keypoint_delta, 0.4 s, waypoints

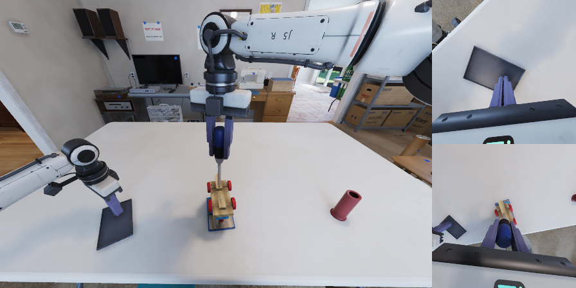R 10 236 325, 0 100 -1, 94 0 -35, 30. L -354 481 306, 0 100 0, -88 0 48, 2. Base. Camera 496, 0 54 84, 100 0 0

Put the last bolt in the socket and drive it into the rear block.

R500516500528501489472501511 L500501500505500497497500502 B500500500
